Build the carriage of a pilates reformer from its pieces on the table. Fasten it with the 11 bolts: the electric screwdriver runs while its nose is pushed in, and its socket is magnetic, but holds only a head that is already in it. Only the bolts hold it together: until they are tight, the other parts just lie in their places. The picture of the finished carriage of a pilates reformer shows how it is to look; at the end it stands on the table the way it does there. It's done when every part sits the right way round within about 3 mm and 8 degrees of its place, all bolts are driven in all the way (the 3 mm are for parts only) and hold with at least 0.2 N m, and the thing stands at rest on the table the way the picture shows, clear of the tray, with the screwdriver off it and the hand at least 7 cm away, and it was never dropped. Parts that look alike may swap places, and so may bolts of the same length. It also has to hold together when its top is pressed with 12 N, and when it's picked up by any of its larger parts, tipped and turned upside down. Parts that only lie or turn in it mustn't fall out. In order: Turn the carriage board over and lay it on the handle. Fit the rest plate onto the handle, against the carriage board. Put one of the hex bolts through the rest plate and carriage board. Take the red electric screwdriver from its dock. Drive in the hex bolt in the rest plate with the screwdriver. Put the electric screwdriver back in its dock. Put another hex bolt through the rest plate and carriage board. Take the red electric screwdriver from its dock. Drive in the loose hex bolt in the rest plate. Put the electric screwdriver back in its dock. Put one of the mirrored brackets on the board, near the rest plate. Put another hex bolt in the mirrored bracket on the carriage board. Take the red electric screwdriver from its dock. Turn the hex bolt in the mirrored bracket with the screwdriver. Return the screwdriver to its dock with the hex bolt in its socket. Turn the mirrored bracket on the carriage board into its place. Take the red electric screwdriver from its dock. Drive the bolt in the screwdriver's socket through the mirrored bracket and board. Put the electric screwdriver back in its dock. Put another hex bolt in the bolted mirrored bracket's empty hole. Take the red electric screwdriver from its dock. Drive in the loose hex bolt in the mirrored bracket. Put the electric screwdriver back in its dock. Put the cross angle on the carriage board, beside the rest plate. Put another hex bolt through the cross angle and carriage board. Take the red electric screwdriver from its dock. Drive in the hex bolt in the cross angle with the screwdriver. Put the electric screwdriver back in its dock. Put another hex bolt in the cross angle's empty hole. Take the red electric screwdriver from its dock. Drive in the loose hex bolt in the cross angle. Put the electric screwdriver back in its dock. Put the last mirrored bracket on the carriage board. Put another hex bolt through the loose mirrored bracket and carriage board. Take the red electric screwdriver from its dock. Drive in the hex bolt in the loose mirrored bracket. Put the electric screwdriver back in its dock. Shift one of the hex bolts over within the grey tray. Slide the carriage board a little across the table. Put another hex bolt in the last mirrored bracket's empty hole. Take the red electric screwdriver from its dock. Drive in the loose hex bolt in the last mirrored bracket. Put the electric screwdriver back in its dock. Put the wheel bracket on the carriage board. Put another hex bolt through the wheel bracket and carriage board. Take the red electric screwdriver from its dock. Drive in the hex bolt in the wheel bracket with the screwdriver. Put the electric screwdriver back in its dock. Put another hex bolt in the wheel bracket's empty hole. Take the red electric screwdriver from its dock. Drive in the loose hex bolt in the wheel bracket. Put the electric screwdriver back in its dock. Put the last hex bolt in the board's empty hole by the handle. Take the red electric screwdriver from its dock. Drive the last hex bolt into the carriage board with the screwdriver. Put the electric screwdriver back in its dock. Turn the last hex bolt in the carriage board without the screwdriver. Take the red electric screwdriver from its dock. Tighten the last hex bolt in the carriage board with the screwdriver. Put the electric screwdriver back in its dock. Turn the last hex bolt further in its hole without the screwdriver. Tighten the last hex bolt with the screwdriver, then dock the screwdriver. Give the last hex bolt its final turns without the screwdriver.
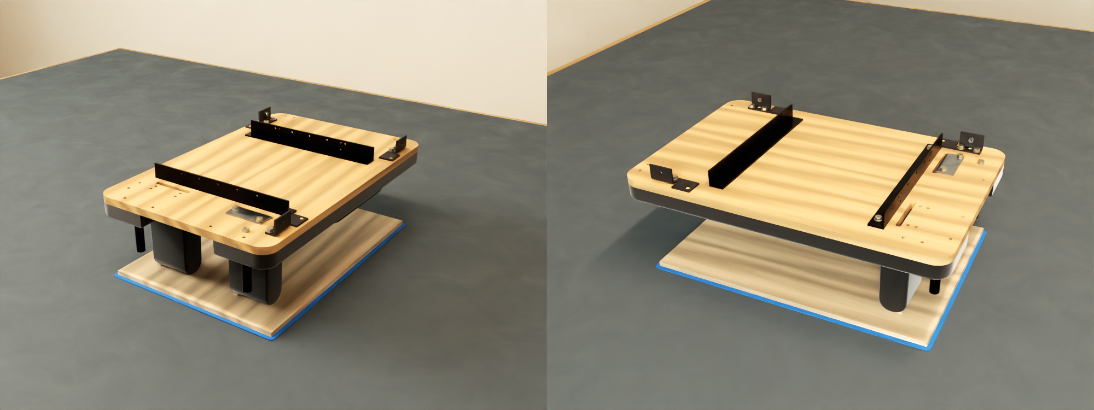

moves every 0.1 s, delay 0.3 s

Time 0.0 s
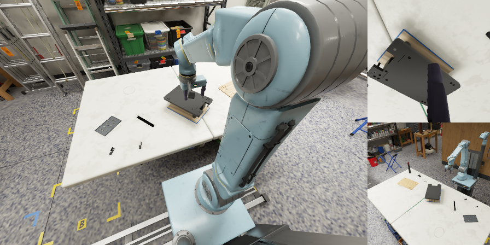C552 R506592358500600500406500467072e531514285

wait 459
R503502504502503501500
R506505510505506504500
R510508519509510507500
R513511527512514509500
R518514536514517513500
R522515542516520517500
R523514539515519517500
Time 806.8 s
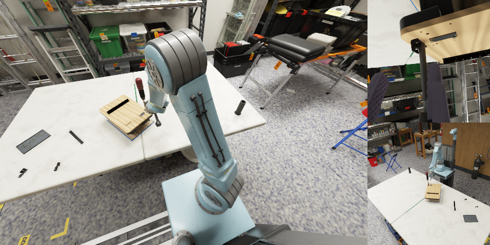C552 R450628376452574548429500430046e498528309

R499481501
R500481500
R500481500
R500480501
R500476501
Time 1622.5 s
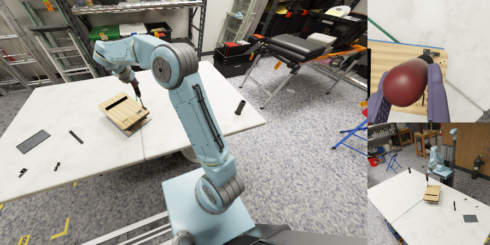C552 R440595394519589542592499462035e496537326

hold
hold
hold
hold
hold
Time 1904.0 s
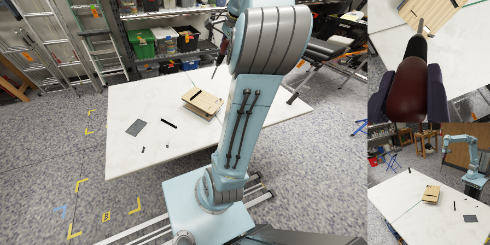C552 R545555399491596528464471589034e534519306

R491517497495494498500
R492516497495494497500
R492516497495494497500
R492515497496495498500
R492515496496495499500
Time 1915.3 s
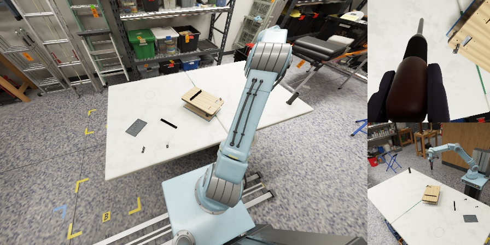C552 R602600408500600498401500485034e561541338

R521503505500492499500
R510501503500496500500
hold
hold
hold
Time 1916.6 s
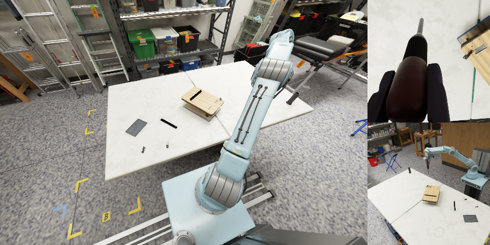C552 R619603413501600498407500463034e575555345

B500468500
B499461499
B499454499
B501449500
B501444500
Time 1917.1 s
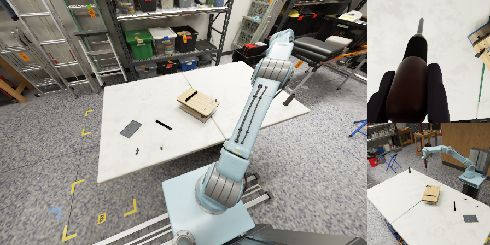C552 R619603413501600498407500463034e573555344

B499441499
B500437499
B501435500
B500433500
B500431499
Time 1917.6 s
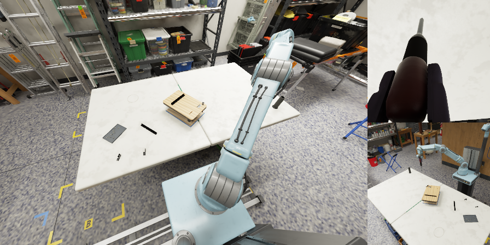C552 R619603413501600498407500463034e572555344

B500431499
B500433500
B500435500
B500438499
B501443499
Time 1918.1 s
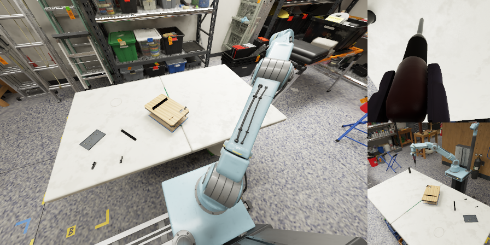C552 R619604413501600498407500463034e572555343

B501447500
B500453500
B500459500
B500466499
B500473500
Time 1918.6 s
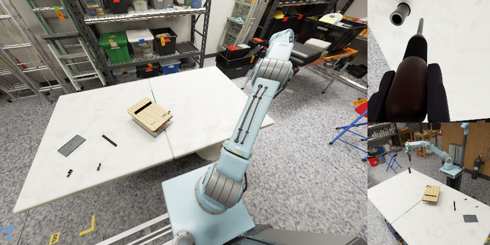C552 R619604413501600498407500463034e573555344

B500480500
B500488500
hold
hold
hold
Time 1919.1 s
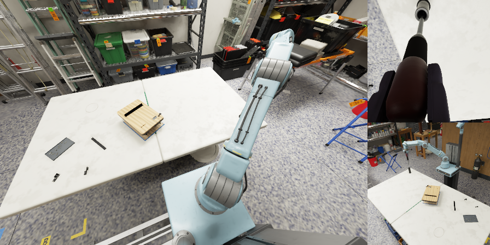C552 R619604413501600498407500463034e574555344

hold
hold
hold
hold
hold
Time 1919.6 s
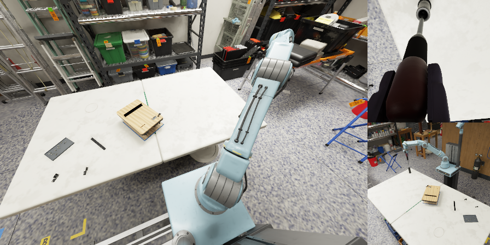C552 R619603413501600498407500463034e575555345

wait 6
R499503501
R499508502500499500500
R499510502
R500508501
R500505500
R499503499
hold
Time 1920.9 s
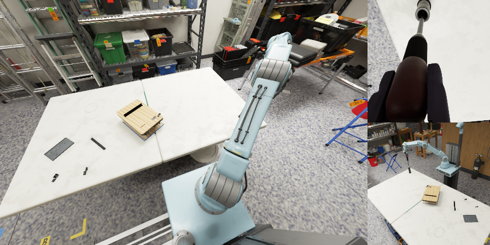C552 R619607413501600498407500462034e575556345

hold
hold
hold
hold
hold
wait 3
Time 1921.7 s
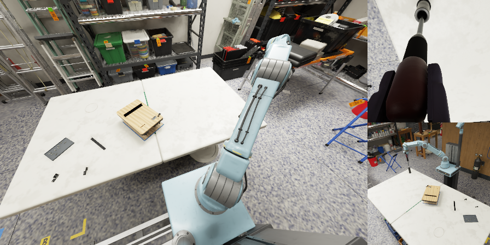C552 R619608413501600498407500462034e575555345

hold
hold
hold
hold
hold
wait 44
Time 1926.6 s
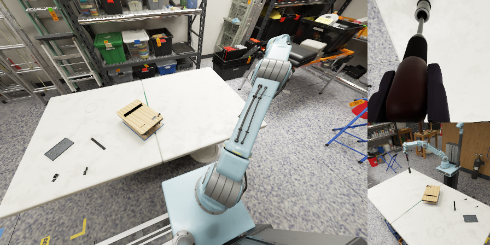C552 R619608413501600498407500462034e575555345

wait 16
R500500500
R501504500
R501509500
R500512500
R499512501
R499511501
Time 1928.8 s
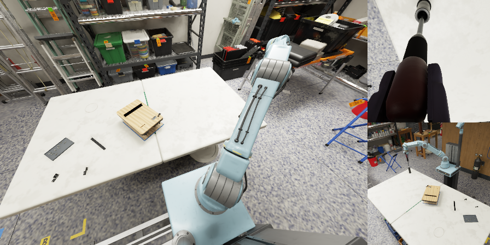C552 R619610413501600498407500462034e575555345

R500513500
R500515500
R500517500
R500520500
R501524499
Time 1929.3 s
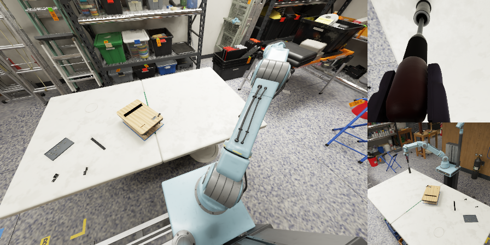C552 R619617414501600498407500462034e576556346

R501527499
R500527499
R500523499
R499518499
R499511500
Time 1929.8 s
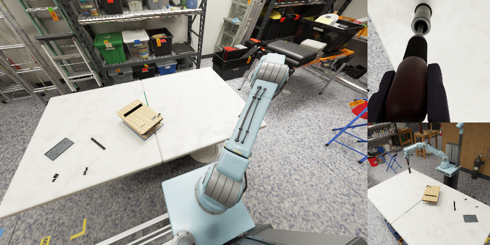C552 R619631413501600498407500462034e577559347

R500506501
hold
R500500500
hold
hold
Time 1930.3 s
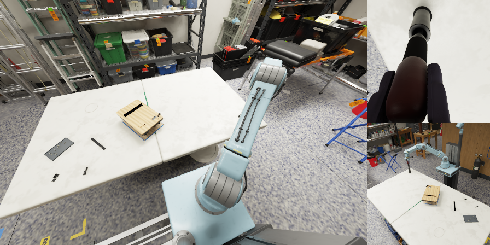C552 R619639413501600498407500462034e578562349

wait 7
R500500500
R500501500
hold
R500500501
hold
R500500500
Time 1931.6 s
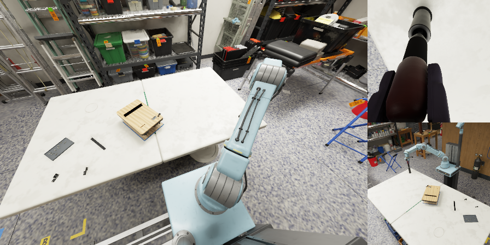C552 R619639413501600498407500462034e578562349

hold
R500500500
R501500500
hold
R500500499
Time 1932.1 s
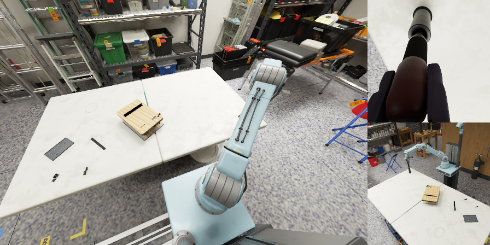C552 R619639414501600498407500462034e578562349

hold
hold
R499499500
hold
R500500500
hold
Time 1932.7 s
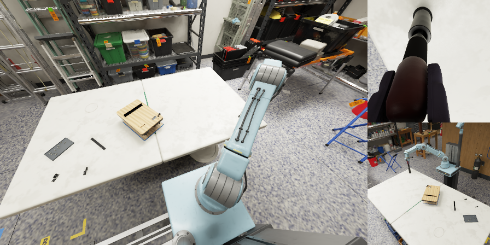C552 R619640413501600498407500462034e578563349

R500500501
R500500501
hold
R501500500
hold
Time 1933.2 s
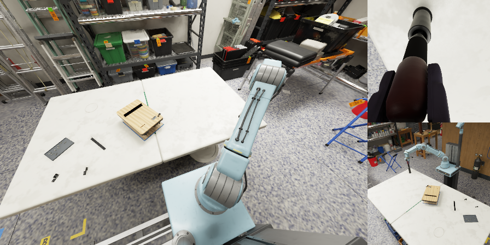C552 R619640414501600498407500462034e578563349

R500500500
R500500499
R499500500
R499500500
hold
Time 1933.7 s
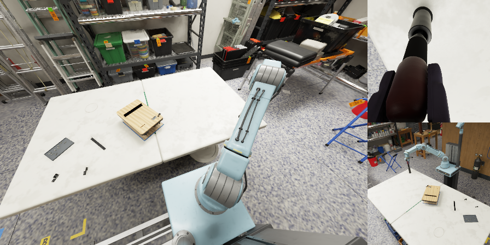C552 R619641414501600498407500462034e578563349

R500500500
hold
hold
hold
hold
